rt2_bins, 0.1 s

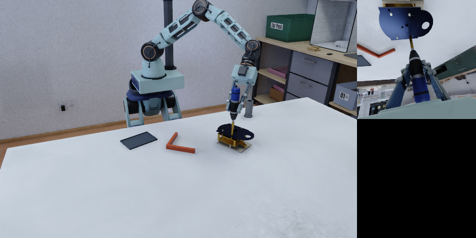R 648 168 202, 46 -54 -71, 76 65 -1, 34. Base. Camera 1581 -430 663, -85 32 -43, 35 93 -1

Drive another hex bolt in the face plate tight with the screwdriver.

0 128 128 128 128 128 128 219 128 128 128
